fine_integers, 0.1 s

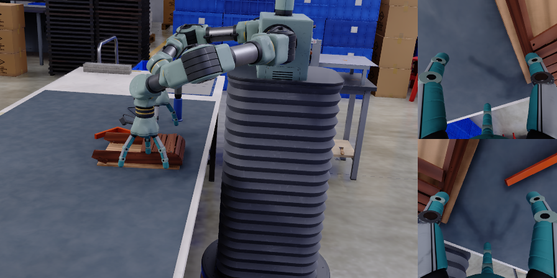R 481 -41 63, 1 0 -100, 7 -100 0, 142, tips 0 -82 146, 71 41 146, -71 41 147. L 455 337 64, -1 0 -100, 7 -100 0, 142, tips 0 82 146, 71 -41 147, -71 -41 146. Base. Camera 165 1772 652, 6 -94 -33, -100 -8 5
48068,-4091,6282,31383,1046,118,14210,0,-8192,14645,7145,4121,14621,-7125,4136,14656,45530,33665,6386,31371,1119,-128,14210,0,8209,14638,7095,-4087,14683,-7108,-4092,14635,0,0,0

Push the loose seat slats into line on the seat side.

48079,-4155,6254,31378,1055,115,14210,0,-8526,14514,7132,4123,14629,-7093,4140,14670,45464,33870,6364,31367,1113,-138,14210,0,8608,14458,7092,-4074,14690,-7063,-4087,14665,2,24,4
